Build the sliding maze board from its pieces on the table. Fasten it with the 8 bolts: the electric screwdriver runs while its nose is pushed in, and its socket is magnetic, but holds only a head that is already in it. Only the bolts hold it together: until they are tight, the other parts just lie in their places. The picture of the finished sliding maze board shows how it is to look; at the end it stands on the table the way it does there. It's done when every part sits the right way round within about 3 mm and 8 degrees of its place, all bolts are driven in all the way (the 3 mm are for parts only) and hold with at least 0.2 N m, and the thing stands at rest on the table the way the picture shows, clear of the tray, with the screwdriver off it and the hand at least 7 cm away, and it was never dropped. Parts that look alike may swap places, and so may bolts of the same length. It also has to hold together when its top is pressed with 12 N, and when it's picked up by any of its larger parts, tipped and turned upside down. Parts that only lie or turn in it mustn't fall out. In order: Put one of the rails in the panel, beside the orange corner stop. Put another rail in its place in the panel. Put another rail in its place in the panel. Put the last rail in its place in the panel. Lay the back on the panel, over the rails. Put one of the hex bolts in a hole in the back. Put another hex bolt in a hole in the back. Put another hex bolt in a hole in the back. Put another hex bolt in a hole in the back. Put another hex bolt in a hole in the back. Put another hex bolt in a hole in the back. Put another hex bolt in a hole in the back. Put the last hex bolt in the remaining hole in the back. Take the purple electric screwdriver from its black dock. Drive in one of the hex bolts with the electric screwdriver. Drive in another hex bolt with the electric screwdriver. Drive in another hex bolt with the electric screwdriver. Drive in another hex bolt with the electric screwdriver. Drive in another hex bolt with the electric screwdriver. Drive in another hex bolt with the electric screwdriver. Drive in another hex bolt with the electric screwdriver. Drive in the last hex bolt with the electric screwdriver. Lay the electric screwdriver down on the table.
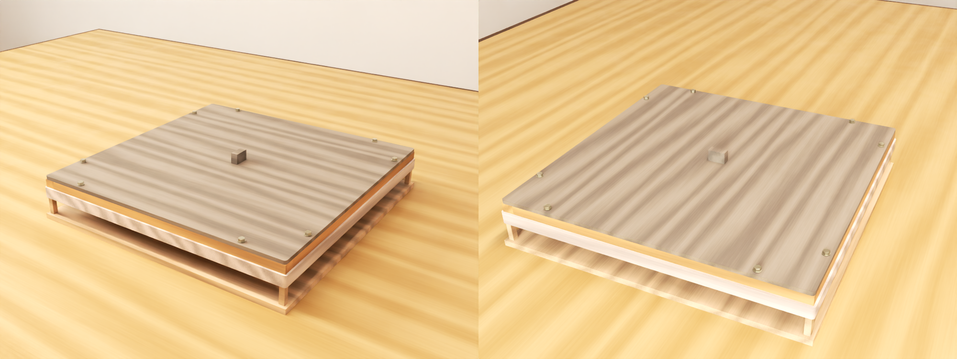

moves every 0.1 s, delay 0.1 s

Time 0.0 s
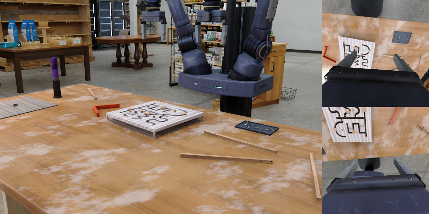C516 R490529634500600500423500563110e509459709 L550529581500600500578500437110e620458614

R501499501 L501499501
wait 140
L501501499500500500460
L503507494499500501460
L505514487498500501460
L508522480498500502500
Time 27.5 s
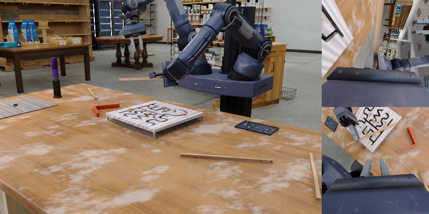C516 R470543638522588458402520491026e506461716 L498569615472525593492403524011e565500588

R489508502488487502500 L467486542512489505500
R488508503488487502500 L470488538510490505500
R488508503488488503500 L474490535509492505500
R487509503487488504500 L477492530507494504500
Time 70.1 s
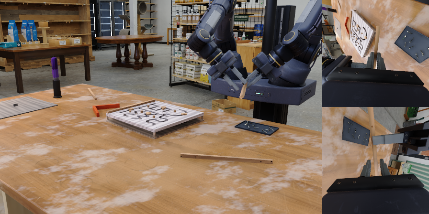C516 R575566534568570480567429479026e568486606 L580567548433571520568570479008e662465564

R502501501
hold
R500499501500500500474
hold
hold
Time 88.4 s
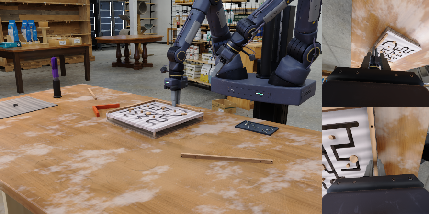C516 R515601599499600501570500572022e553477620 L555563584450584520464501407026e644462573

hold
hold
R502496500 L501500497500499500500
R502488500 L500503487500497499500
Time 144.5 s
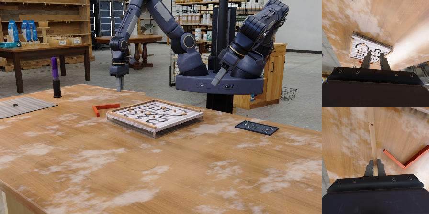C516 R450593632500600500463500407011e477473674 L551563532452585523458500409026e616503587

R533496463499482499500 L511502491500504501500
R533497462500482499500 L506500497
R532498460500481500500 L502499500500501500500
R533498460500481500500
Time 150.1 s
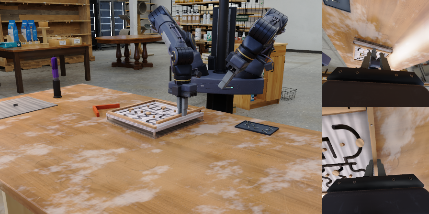C516 R520598549501600500572500430011e499505616 L554564529452584526453500412026e615508585

R497507501500500501500
R497504501
R498502501
R499501500
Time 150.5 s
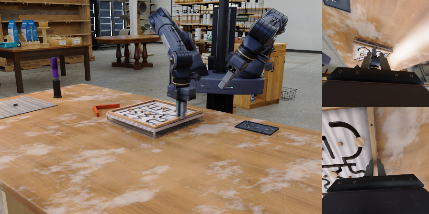C516 R519601549500600500572500430011e499506615 L554564529452584526453500412026e615508585

R500501500
R500501501
R500502501
hold
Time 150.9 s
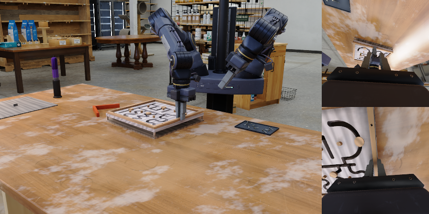C516 R519601549500600500572500430011e499506615 L554564529452584526453500412026e615508585

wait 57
R500501500500500500514
R500501500500500500510
hold
hold
R500499501
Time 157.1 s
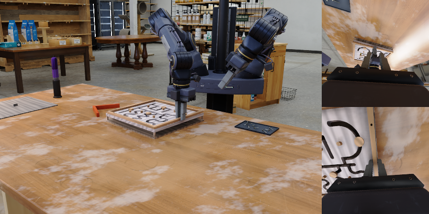C516 R519602548500600501572500430021e499507615 L554564528452584526453500412026e615508585

R501491502
R501482502
R500479503500503500500
R499482506500507500500
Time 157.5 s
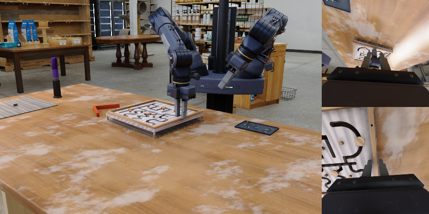C516 R519597548500600500571500430021e499503617 L554564529452584526453500412026e615508585

R498485507500512500500
R498488507500516500500
R499490506500517500500
R499491506500518500500
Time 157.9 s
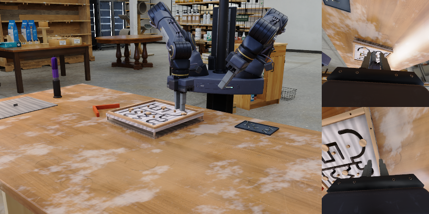C516 R518591551500600500556500417021e499498619 L554564529452584526453500412026e615508585

R499492506500518500500
R498492506500518500500
R499492506500517500500
R499493506500517500500
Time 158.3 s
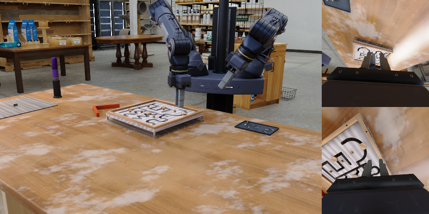C516 R517588553501600500531500405021e499494622 L554564529452584526453500412026e615508585

R499493506500518500500
R499493506500518500500
R499493505500518500500
R499493505500518500500
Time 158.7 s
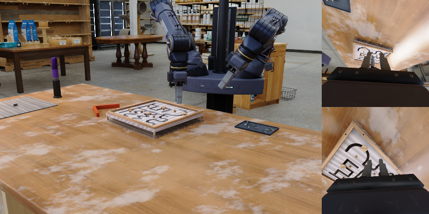C516 R517585555501600500505500400021e500490624 L554564529452584526453500412026e615508585

R498494506500518500500
R498493507500517500500
R498492507500518500500
R498493508500518500500
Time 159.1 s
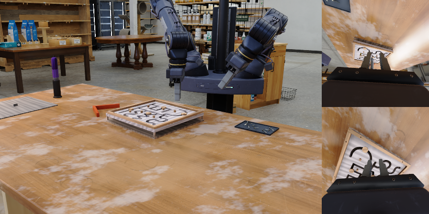C516 R516582558501600500478500403021e501487626 L554564529452584526453500412026e615508585

R498492507500518500500
R498492508500518501500
R499492509500517500500
R498492509500515500500
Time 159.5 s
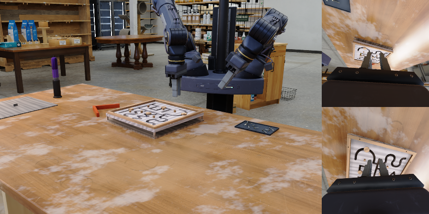C516 R515579560500600500452500412021e502483629 L554564529452584526453500412026e615508585

R498494506500509500500
R500497503
R501500502500501500500
hold
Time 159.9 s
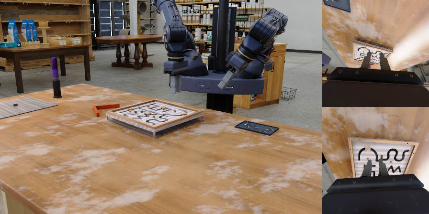C516 R514577562501600499442500418021e502481631 L554564529452584526453500412026e615508585

R500499501
hold
B499498501
B495493504
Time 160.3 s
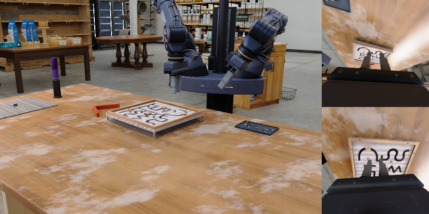C516 R514578562501600499442500419021e502481631 L554564529452584526453500412026e615508585

B490487508
B484480512
B480474515
B476469519
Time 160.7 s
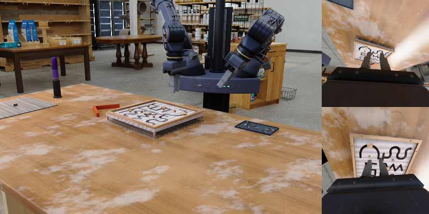C516 R512577568500600499445500417021e498481636 L554564536451584524456500410026e612508595

B472463523
B468458525
B465454527
B462449530
